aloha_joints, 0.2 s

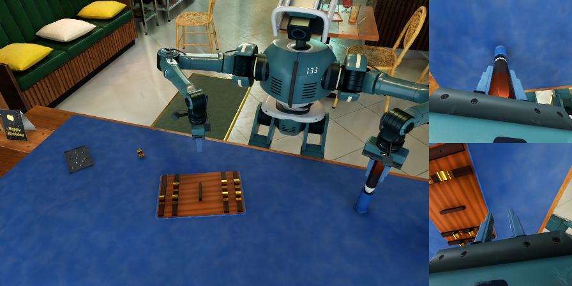R joints 113 67 -112 116 -83 86 115, 400 -300 867, 0 0 -100, -93 -37 0, 30. L joints 106 62 -94 103 -80 98 21, 442 312 927, 0 0 -100, -35 -94 0, 30. Torso joints 273. Base. Camera 1258 72 1663, -72 -26 -64, -32 95 -3
[1.853, 1.086, -1.649, 1.800, -1.402, 1.708, 0.361, 0.28, 1.970, 1.167, -1.951, 2.026, -1.441, 1.493, 2.014, 0.27, 0.273, 0.000, 0.000, 0.000]

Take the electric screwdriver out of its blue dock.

[1.898, 1.065, -1.615, 1.765, -1.366, 1.775, 0.358, 0.00, 1.970, 1.168, -1.951, 2.027, -1.442, 1.492, 2.014, 0.27, 0.273, 0.000, 0.000, 0.000]
